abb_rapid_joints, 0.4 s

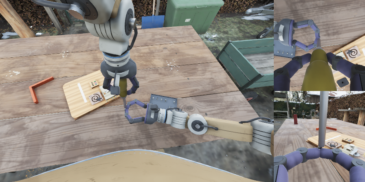R joints 32 31 -86 96 7 19 125, 304 54 99, 20 98 0, 98 -20 0, 0, tips 0 -6 130, 0 5 131. L joints 124 -1 -101 106 -71 29 110, 305 48 239, 0 2 -100, -4 100 2, 22, tips 0 19 146, 0 -20 146. Torso joints 479. Base. Head 0 57. Camera 93 -1 575, 54 0 -84, 0 -100 0
T_ROB_R: MoveAbsJ [32.1,31.3,-85.9,96.4,6.5,18.5,124.7], vmax, fine, tool0;
T_ROB_R: g_MoveTo 0.0;
T_ROB_R: Set_thumb [0.0,-5.7,129.8];
T_ROB_R: Set_index [0.0,5.5,130.6];
T_ROB_L: MoveAbsJ [124.4,-1.0,-100.9,105.6,-70.7,28.6,109.9], vmax, fine, tool0;
T_ROB_L: g_MoveTo 21.9;
T_ROB_L: Set_thumb [0.0,18.8,145.6];
T_ROB_L: Set_index [0.0,-19.8,146.3];
Set_torso [478.8];
Set_base [0.0,0.0,0.0];
Set_head [-0.1,57.0];

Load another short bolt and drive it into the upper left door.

T_ROB_R: MoveAbsJ [32.0,31.2,-85.9,96.3,6.5,18.6,124.7], vmax, fine, tool0;
T_ROB_R: g_MoveTo 0.3;
T_ROB_R: Set_thumb [0.0,-0.7,126.8];
T_ROB_R: Set_index [0.0,-2.1,126.0];
T_ROB_L: MoveAbsJ [124.9,-1.1,-102.3,105.5,-69.0,29.5,125.0], vmax, fine, tool0;
T_ROB_L: g_MoveTo 6.9;
T_ROB_L: Set_thumb [0.0,-12.1,129.7];
T_ROB_L: Set_index [0.0,24.2,118.4];
